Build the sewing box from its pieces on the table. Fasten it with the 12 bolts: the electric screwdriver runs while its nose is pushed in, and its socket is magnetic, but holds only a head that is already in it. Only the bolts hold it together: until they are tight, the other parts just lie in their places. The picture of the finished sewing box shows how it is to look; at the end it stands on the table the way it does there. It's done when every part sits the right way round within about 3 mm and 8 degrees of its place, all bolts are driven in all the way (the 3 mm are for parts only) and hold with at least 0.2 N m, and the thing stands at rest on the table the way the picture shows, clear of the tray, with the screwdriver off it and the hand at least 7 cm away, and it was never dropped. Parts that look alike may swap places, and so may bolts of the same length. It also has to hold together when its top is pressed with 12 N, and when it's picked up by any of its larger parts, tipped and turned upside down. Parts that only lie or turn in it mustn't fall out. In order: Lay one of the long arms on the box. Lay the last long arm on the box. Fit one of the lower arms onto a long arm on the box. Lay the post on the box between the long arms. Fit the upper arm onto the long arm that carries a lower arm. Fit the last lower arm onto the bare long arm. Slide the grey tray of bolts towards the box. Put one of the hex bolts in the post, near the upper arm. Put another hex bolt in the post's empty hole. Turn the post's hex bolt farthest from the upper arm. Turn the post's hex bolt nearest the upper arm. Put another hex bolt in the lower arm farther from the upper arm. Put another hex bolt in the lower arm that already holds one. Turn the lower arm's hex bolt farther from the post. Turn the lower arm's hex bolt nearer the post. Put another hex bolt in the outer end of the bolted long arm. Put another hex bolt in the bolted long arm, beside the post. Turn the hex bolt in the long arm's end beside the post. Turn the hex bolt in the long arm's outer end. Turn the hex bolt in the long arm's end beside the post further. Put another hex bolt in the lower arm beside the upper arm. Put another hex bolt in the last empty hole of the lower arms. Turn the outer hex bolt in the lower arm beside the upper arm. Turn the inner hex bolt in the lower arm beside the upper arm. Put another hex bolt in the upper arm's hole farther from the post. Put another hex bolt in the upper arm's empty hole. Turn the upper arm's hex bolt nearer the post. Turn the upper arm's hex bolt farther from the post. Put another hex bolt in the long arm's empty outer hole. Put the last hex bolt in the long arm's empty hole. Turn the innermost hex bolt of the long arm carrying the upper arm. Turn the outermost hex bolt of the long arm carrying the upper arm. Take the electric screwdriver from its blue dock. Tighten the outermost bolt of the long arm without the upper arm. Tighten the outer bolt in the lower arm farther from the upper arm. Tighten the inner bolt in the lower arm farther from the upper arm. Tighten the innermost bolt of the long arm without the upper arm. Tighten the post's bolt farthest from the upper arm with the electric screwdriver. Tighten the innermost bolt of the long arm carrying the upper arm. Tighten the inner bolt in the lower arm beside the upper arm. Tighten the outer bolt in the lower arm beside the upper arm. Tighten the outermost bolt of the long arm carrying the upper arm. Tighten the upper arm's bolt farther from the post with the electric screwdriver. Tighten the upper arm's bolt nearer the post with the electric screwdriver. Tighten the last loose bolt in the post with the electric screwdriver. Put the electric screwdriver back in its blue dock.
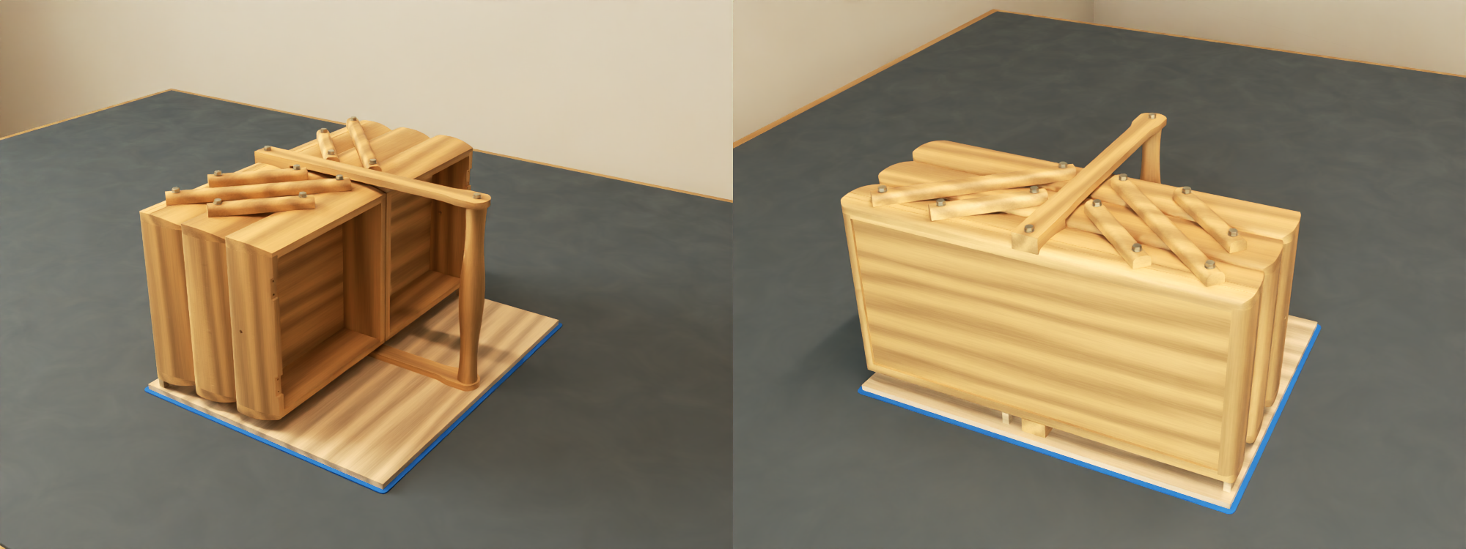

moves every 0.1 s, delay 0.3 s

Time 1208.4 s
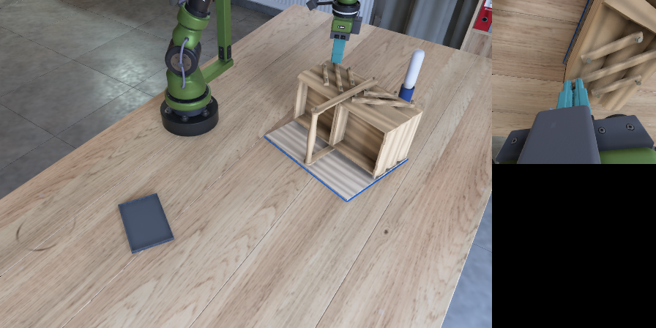C544 R563647508500600500462500407006e489567501

R500498501500543500500
R500498501500522500500
hold
hold
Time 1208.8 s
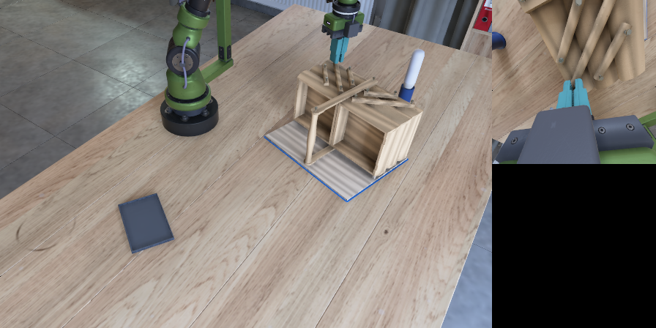C544 R563647508499600500408500462006e489567503

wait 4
R500498501501499500515
R500498501501500500514
hold
hold
R500500499500499500500
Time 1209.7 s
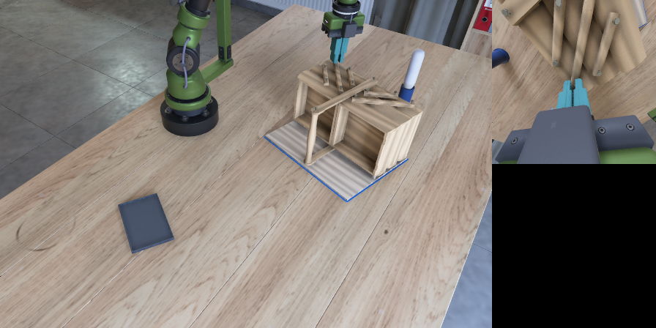C544 R563647509499600500404499472006e489567503

R500500499
hold
hold
hold
